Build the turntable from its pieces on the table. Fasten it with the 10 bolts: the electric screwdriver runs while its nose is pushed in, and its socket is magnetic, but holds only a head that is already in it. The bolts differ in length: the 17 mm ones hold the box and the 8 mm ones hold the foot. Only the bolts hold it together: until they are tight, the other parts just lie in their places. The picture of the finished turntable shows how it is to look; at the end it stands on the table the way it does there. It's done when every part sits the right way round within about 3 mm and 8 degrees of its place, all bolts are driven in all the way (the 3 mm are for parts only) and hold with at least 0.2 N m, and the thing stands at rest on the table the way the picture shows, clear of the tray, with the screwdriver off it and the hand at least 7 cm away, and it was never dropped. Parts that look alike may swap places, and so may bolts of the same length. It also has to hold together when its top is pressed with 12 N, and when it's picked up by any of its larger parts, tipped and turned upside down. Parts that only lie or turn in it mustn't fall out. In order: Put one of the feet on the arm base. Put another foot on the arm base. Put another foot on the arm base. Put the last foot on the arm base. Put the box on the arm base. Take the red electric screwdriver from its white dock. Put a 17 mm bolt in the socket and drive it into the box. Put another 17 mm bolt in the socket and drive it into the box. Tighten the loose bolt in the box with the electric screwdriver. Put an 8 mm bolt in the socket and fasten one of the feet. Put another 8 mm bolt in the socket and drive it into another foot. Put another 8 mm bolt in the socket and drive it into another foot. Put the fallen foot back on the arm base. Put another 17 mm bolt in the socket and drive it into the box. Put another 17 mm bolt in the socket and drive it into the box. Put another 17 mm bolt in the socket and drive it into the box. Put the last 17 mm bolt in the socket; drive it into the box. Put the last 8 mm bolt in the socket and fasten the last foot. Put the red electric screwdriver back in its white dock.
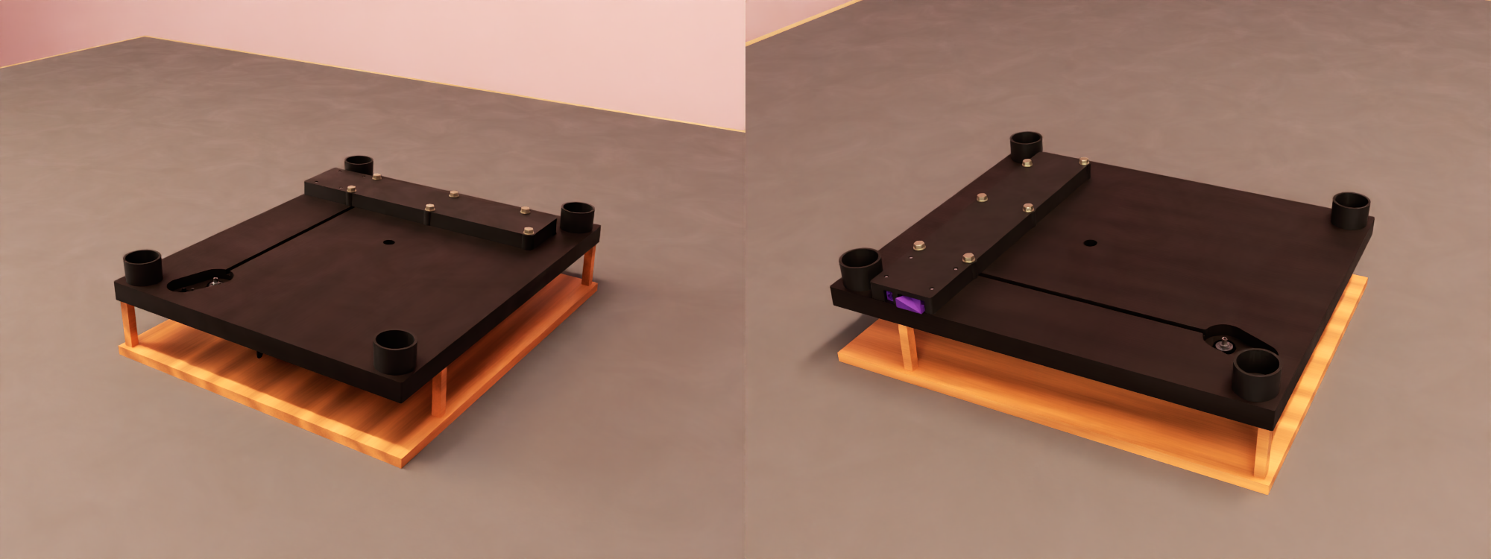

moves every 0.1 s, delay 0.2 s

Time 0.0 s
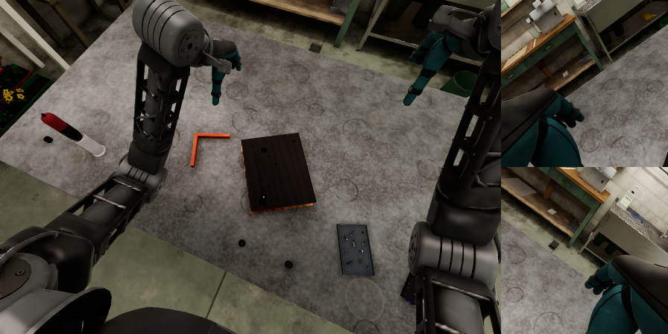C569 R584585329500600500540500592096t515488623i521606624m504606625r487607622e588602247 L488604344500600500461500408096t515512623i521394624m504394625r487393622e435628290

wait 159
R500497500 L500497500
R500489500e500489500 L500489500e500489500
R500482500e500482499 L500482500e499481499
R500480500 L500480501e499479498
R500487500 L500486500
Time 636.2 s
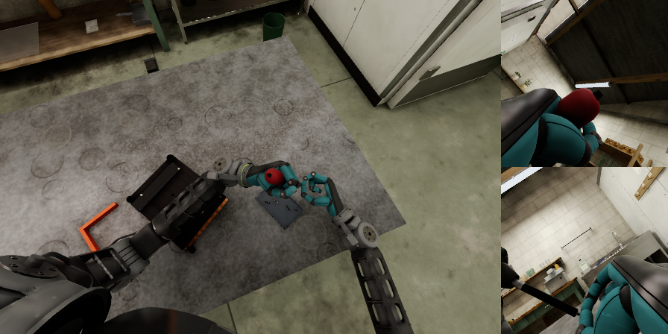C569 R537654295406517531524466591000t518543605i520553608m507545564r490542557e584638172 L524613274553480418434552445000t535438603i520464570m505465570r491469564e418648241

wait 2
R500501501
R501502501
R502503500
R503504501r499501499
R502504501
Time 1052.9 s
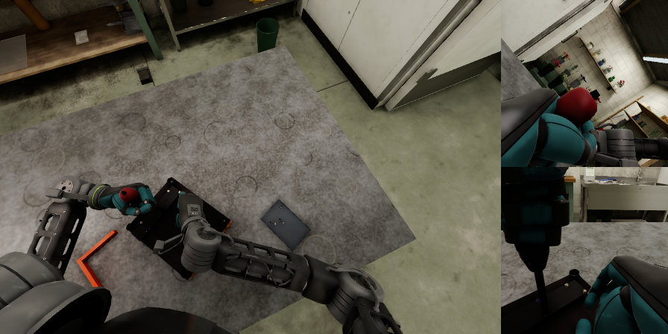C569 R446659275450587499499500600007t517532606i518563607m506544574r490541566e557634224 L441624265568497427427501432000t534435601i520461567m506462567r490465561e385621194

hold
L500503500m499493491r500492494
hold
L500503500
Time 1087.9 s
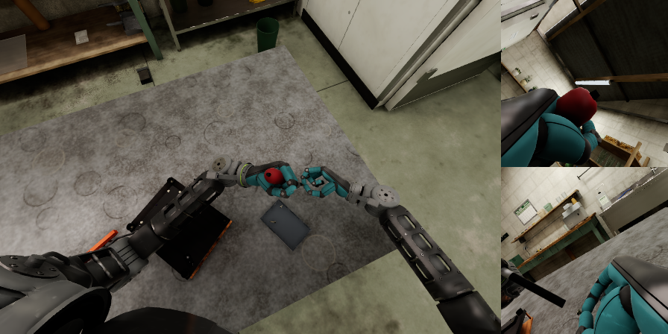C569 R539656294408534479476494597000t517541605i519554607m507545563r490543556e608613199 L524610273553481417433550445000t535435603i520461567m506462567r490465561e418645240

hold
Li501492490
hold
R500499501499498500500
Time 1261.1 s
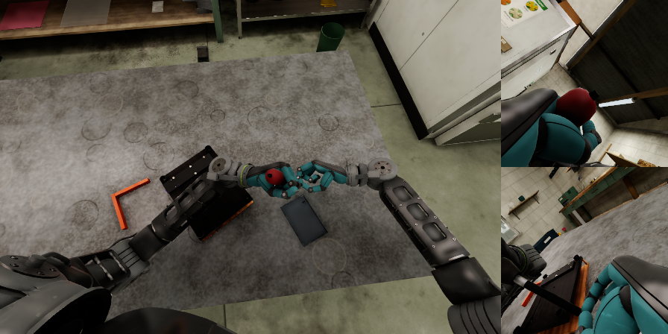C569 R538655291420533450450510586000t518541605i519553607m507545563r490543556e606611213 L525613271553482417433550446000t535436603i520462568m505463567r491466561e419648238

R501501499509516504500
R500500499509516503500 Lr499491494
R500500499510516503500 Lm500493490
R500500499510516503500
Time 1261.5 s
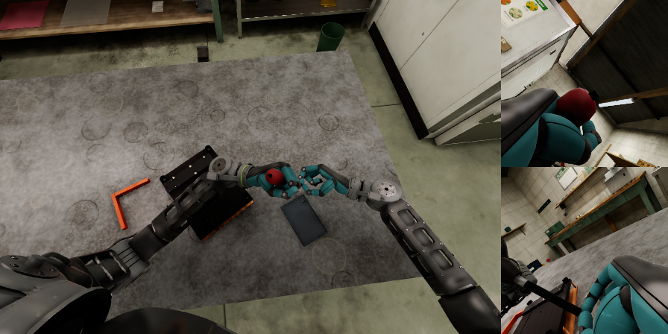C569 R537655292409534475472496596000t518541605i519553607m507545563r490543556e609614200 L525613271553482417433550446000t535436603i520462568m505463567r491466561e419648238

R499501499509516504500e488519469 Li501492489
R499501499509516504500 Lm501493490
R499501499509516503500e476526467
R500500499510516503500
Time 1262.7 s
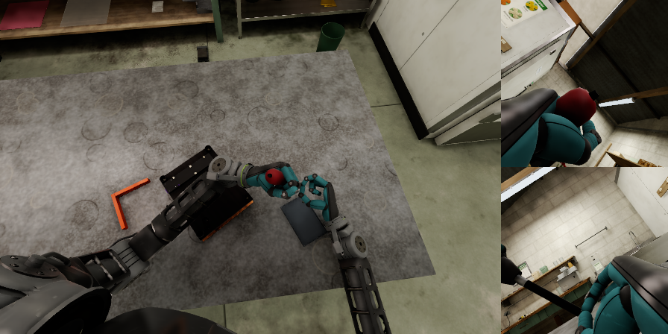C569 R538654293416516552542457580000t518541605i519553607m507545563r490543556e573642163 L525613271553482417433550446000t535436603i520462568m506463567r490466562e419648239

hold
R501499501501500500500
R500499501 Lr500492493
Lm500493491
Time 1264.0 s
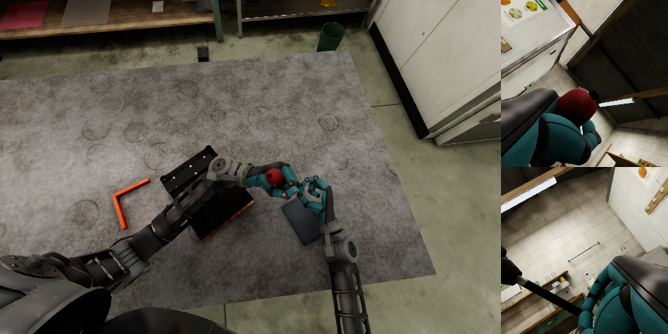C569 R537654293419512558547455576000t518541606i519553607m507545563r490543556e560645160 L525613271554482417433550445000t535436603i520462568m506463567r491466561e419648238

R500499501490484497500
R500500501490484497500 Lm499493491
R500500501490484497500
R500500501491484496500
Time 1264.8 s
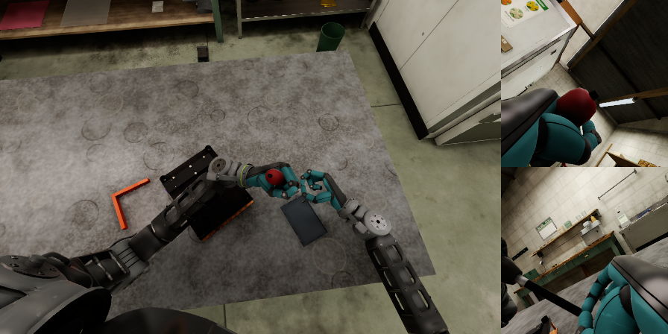C569 R537655293405530509502477597000t518541605i519553607m507545563r490543556e598629178 L525613271554482418433550445000t535436603i520462568m505463567r491466561e419648238

R499500501491484496500
R499500502491484497500 Lm501493490
R499500502490484497500
R500500502490484497500e501489532
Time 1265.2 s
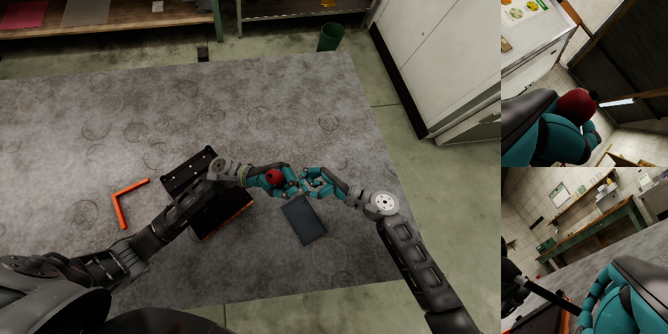C569 R537655292408534482478492597000t518541605i519553607m507545563r490543556e604623190 L525613271553482418433550445000t535436603i520462568m505463567r490466561e419648238

R500500501491484496500
R500500501491484496500
R499500501491484497500i500496498
R499500501491484497500
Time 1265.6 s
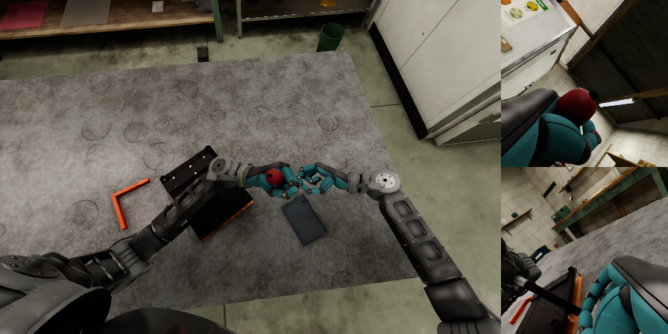C569 R537655291416534456456507590000t518541606i520553607m507545563r490543556e604619203 L525613271553482417433550445000t535436603i520462568m506463567r490466561e419648238

R499501501491484497500
R499501502491484497500
R499500502491484496500
R500500501491484496500t500504498i500498500 Lr500492493
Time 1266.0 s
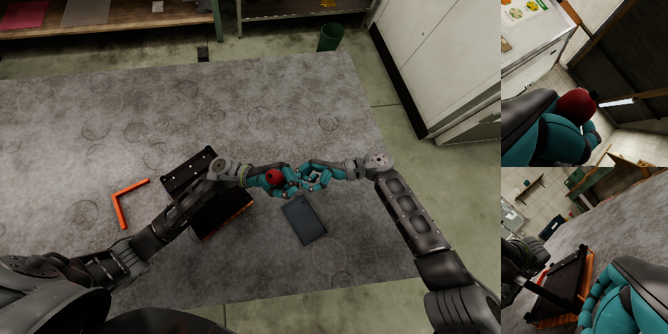C569 R538655291431529434437520575000t519541606i519553607m507545563r490543556e600616217 L525613271553482417433550445000t535436603i520462568m506463567r490466561e419648238

R500499501493488497500t500504497i500497499m500500501r500499501
R499499501496494499500t500505497
Ri501496498
Rt501506496i501495497
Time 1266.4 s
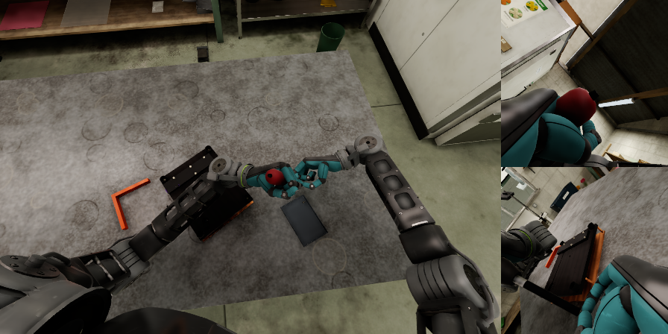C569 R538654291446523419425531558000t518541606i519553607m507545563r490543557e592613230 L525613271553482417433550446000t535436603i520462568m506463567r491466561e419648238

Rm500500499r500501499 Lm500493491
hold
Ri501495498
hold
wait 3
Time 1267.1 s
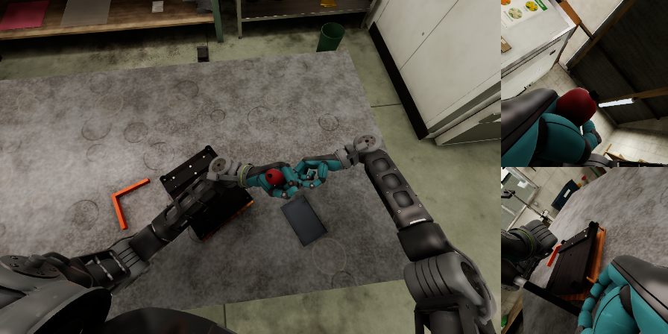C569 R538654291447522418425531558000t518541606i519553607m507545563r490543556e591613231 L525613271553482417433550446000t535436603i520462568m506463567r491466561e419648238

hold
R501500500 Lr499491494
R502501500
R502502500
hold
Rt500507496
hold
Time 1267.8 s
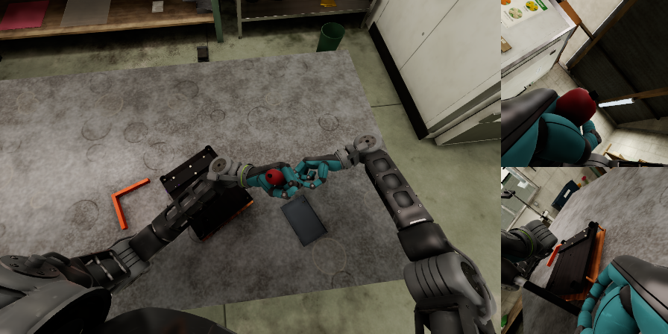C569 R539655291447522418425531558000t519541606i519553607m507545563r490543556e591613231 L525613271553482417433550446000t535436603i520462568m506463568r491466562e419648238

hold
Lm499493490r499492493
hold
hold
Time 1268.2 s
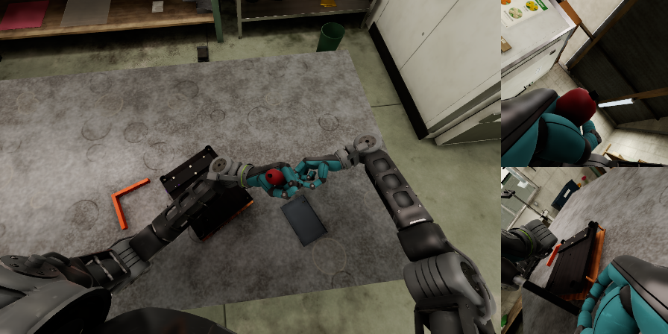C569 R539655291447522418425531558000t519541606i519553607m507545563r490543556e591613231 L525613271553481417433550446000t535436603i520462568m506463568r491466562e419648238

hold
hold
Lm500493491
hold
Lm501493491
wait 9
Lr500491494
hold
hold
Lm500493490
Rt500507495
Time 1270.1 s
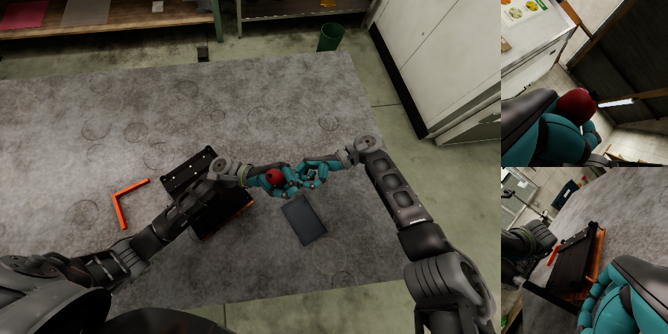C569 R539655291447522418425531558000t519541606i519553607m507545563r490543556e591613231 L525613271553481417433550445000t535436603i520462568m505463567r491466562e419648238

hold
Lr499492493
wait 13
Li501492488
Rt499504498i500497499
Rt500501500i500499500
Rt500498500i500502500
Rt501496500i500504500
Rt500491501i499509500m500499502r500499502
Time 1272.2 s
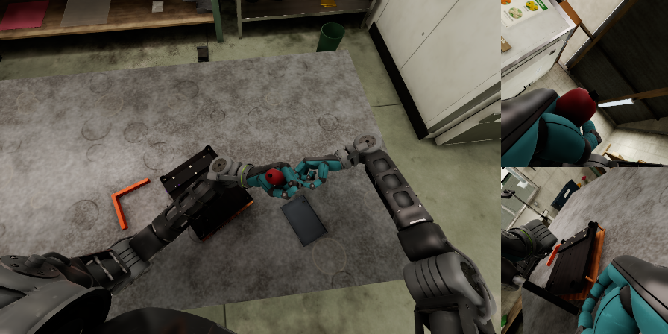C569 R539655291447522418425531558000t518541606i519553608m507545563r490543556e591613231 L525613271553481417433550446000t535436603i520462568m505463567r491466561e419648238

Rm500499506r500499505
Rt499495500r500499505
Rm500500506r500499505
Rm499500506r500499505
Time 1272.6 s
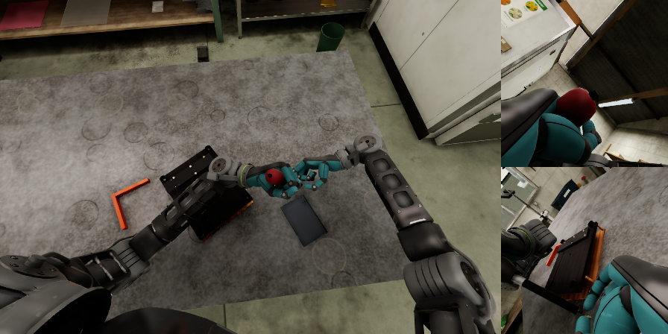C569 R539655291447522418425531558005t518533607i518561608m507544565r490542558e591613231 L525613271553482417433550446000t535436603i520462568m505463567r491466561e419648238

Rr500498504 Li501492489
R501500501 L500498500
R502500504m500500501 L498496499m500493491
R504498507 L496493499
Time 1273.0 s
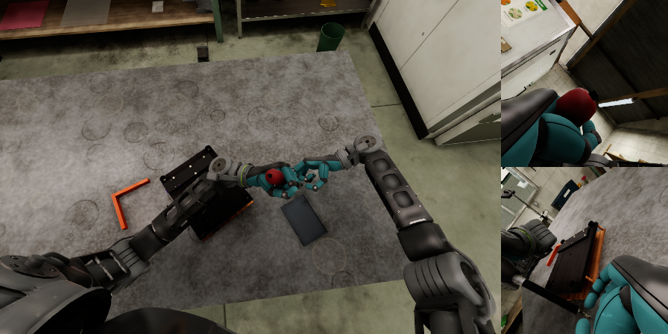C569 R539655291447522418425531558007t518532606i518563608m506544573r490541565e591613231 L525613271553482417433550446000t535436603i520462568m505463567r491466561e419648238

R506497510 L494490499
R502498512502501499500 L490490500500499501500e488498501
R491501510507504498500 L483495502500498503500
R475503508510507497500e508502491 L473500505499497505500
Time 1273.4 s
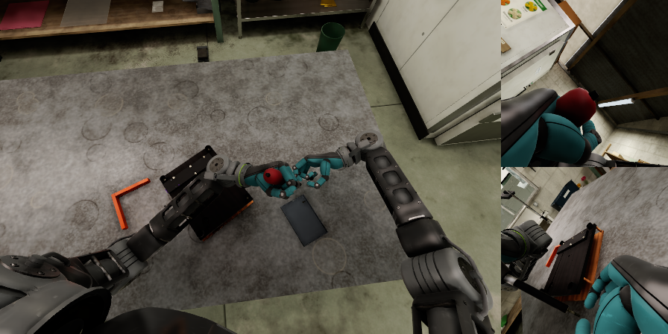C569 R541654293447522418425531558007t518532606i518563608m506543574r490540566e589612234 L523610271553482417433550446000t535436603i520462568m505463567r490466561e418648238

R460504508510508496500 L465501508498495507500
R451504510510507495500 L460502510497494508500i502492489
R448505509511507495500 L457504511497494509500
R450505506511508495500e500507495 L457504510496494509500r500491494
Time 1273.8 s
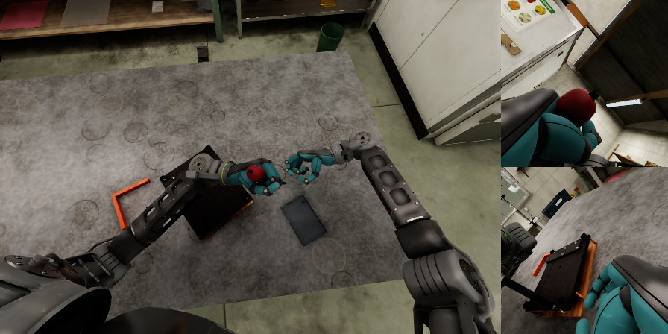C569 R531656298442534426431527567007t518531606i518563608m506544574r490540566e590613232 L513610273559484421432544441000t535436603i520462568m505463567r490466561e406645236

R452504504510508495500 L460503508496495508500
R452502503510508494500 L461502507496495508500
R450500503510508494500 L460501509496495508500i501492489e467476484
R448499501510508494500 L459502510496494509500
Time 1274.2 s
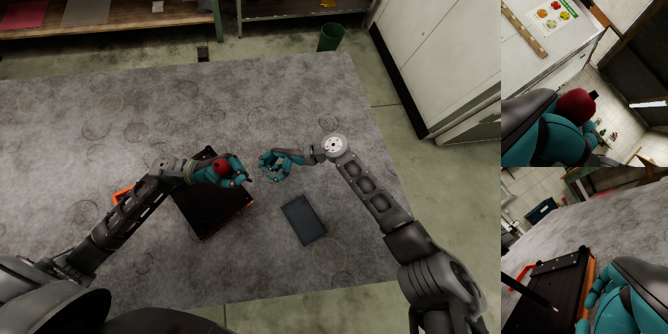C569 R509658301438549439441521578007t518531606i518563608m506544574r490540566e589615231 L495612278567487427433531433000t535436603i520462568m505463567r491466562e390638229

R447498500509508493500 L458502510496494509500
R447497498509508493500e489491517 L457503510496495508500
R447497496509507493500 L458503510496495508500r499492493
R447497495509507492500 L459503510496494508500
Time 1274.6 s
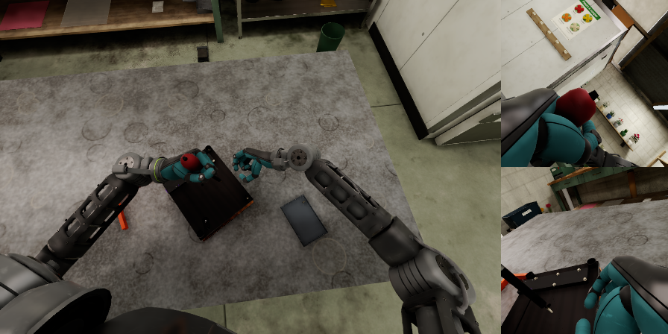C569 R487659303437563454452515586007t518531606i518563608m506544574r490540566e585616233 L478613282575492434436518425000t535436603i520462568m505463568r491466562e377627221

R448497495508508492500 L459503509495494508500
R455500494508508492500 L464506507496495506500e490483486
R469507493508508491500 L475512505497497504500
R483510494508508491500 L487515503499499503500
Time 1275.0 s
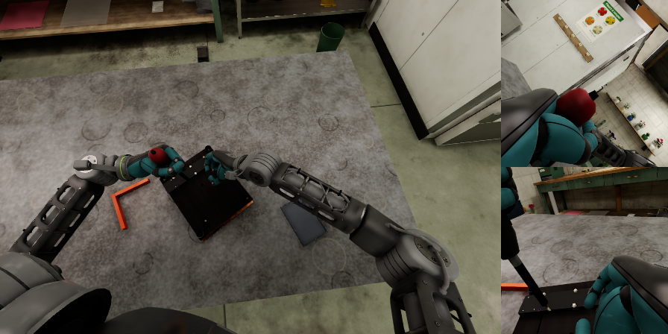C569 R464658302441575470463508592007t518531606i518563608m506544574r490540566e577612242 L460614287581497442442505419000t535436603i520462568m505463568r491466561e370619213

R494509494507508491500 L496513501
R499505495506506492500 L500509500
R500502498503503496500
R500501500 L500500501500500501500
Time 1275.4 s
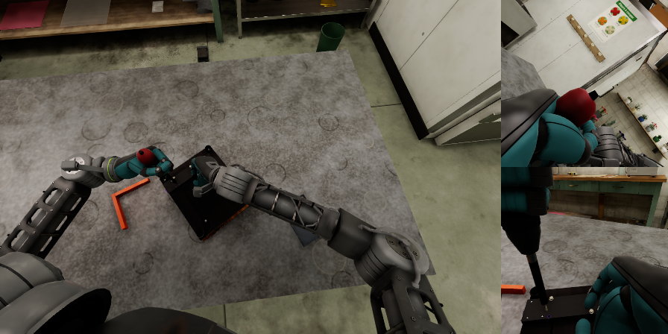C569 R456661299449585485474502597007t518531606i518563608m506544574r490540566e569617242 L453620288583498444444501417000t535436603i520462568m505463568r491466561e369616211

L500499501i501491489
hold
hold
hold
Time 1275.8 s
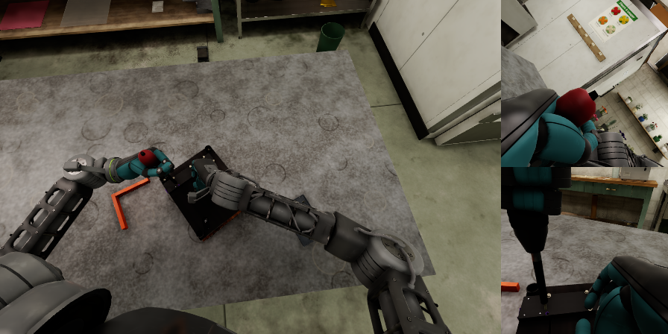C569 R456662299452587488477500597007t518531606i518563608m506544574r490540566e568618241 L453621288583498444444500417000t535436603i520462568m505463568r491466561e369617211

hold
hold
L500500500
hold
hold
Lm500493490
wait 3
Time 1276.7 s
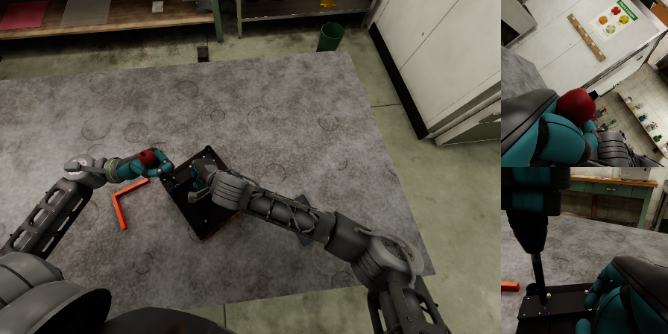C569 R456662299452587488477500597007t518531606i518563608m506544574r490540566e568618242 L453621288583498444444500417000t535436603i520462568m505463568r491466561e369617211

hold
hold
hold
hold
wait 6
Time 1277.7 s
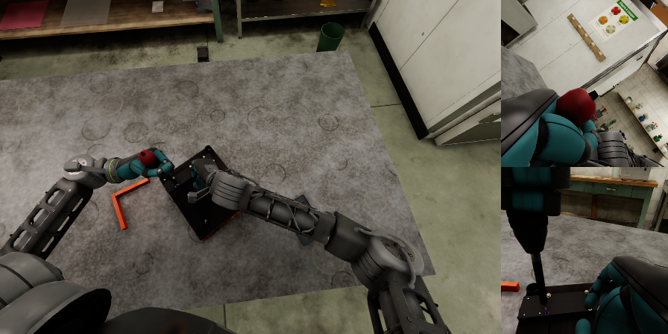C569 R456662299452587488477500597007t518531606i518563608m506544574r490540566e568618242 L453621288583498444444500417000t535436603i520462568m505463568r491466561e369617211

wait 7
Lm501493490
hold
hold
hold
Lm500493490
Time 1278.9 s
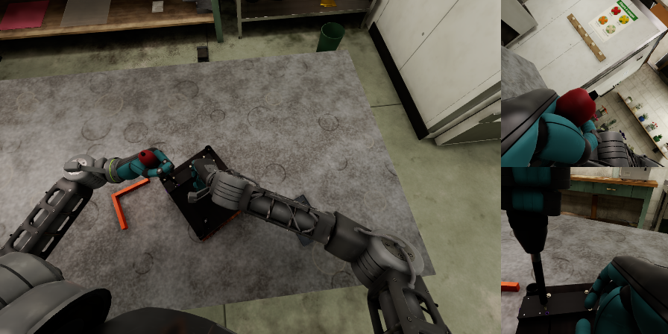C569 R456662299452587488477500597007t518531606i518563608m506544574r490540566e568618242 L453621288583498444444500417000t535436603i520462568m506463568r491466561e369617211

hold
hold
hold
hold
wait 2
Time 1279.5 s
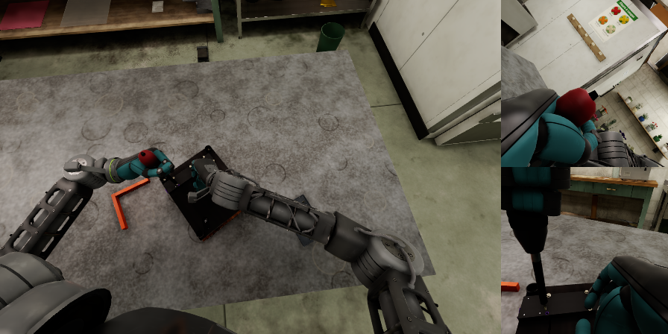C569 R456662299452587488477500597007t518531606i518563608m506544574r490540566e568618242 L453621288583498444444500417000t535436603i520462568m506463568r491466561e369617211

L500500500
L500501500m500493490
L501503500
L501504500
L500503500
L500502500
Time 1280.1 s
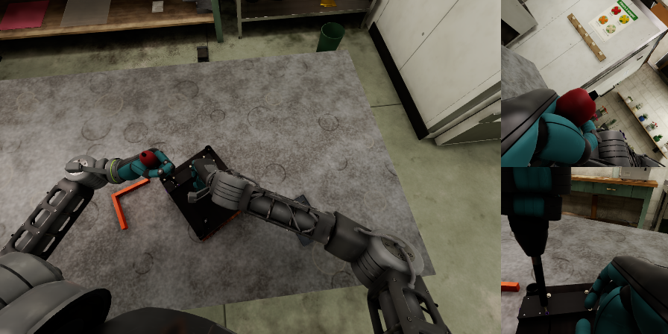C569 R456662299452587488477500597007t518531606i518563608m506544574r490540566e568618242 L454622288583498444444500417000t535436603i520462568m506463568r491466561e370617211

L499501500
L499501501
hold
L500499500
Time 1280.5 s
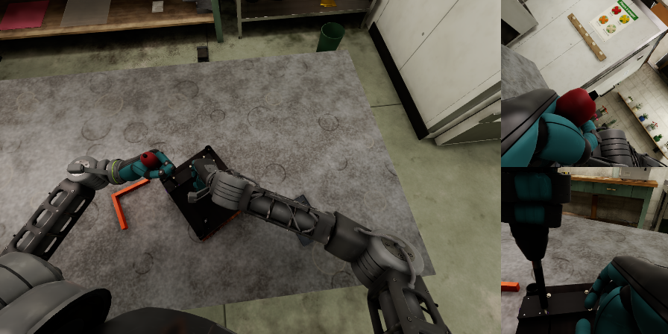C569 R456662299452587488477500597007t518531606i518563608m506544574r490540566e568618242 L453623288583498444444500417000t535436603i520462568m506463568r491466561e370617211

L500499500
hold
hold
Lr499492493
hold
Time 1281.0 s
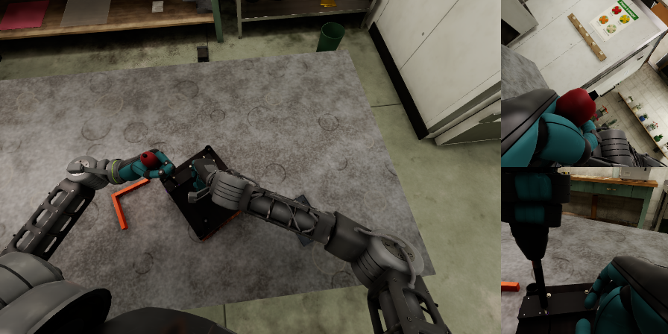C569 R456662299452587488477500597007t518531606i518563608m506544574r490540566e568618242 L453623288583498444444500417000t535436603i520462568m506463568r491466561e370617211

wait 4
L500500501
L501500501
L502500501
L502500500
L501500499
